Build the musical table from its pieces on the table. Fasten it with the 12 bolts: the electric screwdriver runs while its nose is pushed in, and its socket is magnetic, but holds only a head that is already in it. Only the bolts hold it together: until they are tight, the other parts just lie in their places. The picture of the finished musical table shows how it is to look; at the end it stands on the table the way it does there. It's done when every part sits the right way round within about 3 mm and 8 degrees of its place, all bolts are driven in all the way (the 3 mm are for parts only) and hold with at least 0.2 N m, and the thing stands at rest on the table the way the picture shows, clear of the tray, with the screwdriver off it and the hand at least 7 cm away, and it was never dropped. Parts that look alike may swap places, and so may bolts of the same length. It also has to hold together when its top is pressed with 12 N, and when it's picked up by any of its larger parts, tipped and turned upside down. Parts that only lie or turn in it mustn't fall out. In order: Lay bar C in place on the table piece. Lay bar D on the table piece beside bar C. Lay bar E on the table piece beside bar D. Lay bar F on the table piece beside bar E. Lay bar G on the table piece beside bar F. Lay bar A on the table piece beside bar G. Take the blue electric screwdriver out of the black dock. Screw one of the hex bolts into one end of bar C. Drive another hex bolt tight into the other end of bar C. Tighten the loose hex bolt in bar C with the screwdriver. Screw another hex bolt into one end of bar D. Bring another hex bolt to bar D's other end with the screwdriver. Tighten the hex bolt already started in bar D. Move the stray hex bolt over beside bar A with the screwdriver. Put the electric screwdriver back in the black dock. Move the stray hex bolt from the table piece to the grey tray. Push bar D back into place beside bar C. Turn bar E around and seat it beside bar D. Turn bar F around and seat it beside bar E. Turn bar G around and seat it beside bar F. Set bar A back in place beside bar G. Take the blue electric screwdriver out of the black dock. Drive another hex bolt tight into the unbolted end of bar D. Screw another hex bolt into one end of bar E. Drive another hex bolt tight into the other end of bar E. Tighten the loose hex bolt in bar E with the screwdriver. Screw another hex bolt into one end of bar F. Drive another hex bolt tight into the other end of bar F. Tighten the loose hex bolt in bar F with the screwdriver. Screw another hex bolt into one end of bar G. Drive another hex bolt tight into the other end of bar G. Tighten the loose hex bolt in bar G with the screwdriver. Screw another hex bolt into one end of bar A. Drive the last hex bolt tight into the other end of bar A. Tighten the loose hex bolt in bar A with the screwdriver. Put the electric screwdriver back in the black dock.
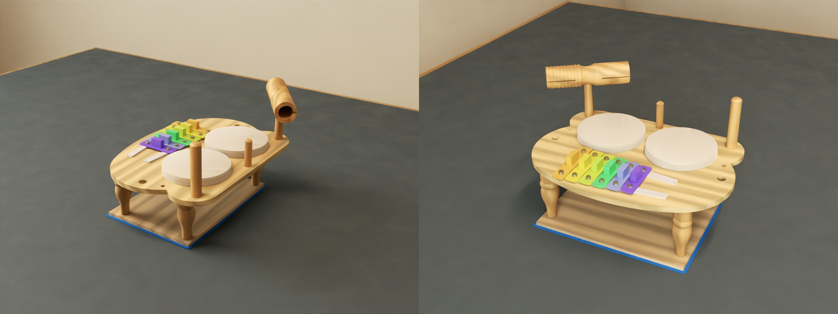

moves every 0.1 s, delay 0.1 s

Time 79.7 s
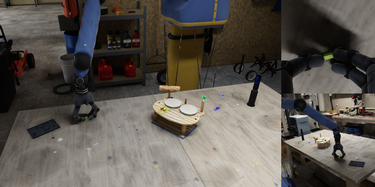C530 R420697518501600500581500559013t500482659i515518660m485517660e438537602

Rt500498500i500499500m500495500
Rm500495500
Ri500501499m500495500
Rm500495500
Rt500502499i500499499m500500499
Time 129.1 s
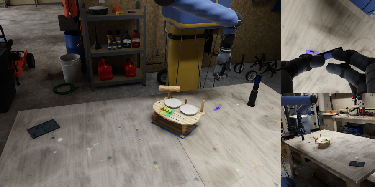C530 R618656566500600500575500567007t500483659i515516661m485508659e520527542

R465502469500504501500
R466502469499504501500e463495512
R467501468499504500500
R468498468499504500500
R466498469499504501500
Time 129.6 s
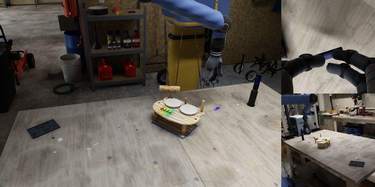C530 R601657549500600500579500561007t500483659i515516661m485508659e503526547

R466496470499504501500e470494513
R467497472500504500500
R467497471500505500500
R467496469499505500500e477495513
R467498469499504501500
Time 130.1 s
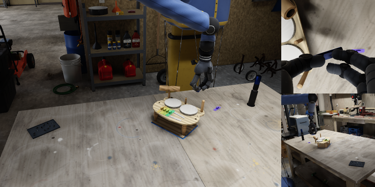C530 R580656531500600500584500554007t500483659i515516661m485508659e485523556

R466499469499503501500
R466500470500503500500
R466497470499504500500e484497510
R466498470499504501500
R467500471499503501500
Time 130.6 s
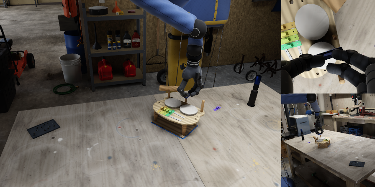C530 R562656515500600500587500548007t500483659i515516661m485508659e477521561

R468504470499503500500
R469510472
R476516479500502501500e501507499
R484521486
R492519493499501500500
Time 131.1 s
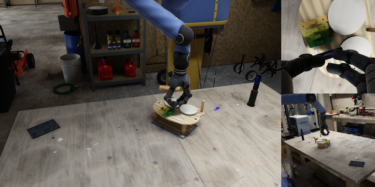C530 R545661499500600500590500544007t500483659i515516661m485507659e474523563

R497514499
R500507502
R501501502
hold
hold
